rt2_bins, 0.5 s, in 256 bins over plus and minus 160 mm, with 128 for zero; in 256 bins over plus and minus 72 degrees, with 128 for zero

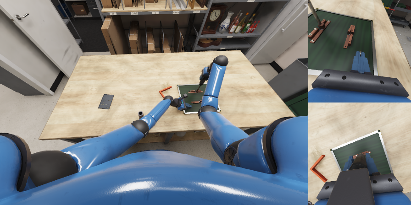R 663 -431 175, 34 -6 -94, -17 -99 1, 37. L 492 -319 26, 2 -85 -52, -100 -2 0, 2. Base. Camera 96 -2 773, 52 -3 -85, -6 -100 0

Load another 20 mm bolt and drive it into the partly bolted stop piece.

0 128 128 133 128 128 128 181 128 128 128 128 128 128 255 128 128 128
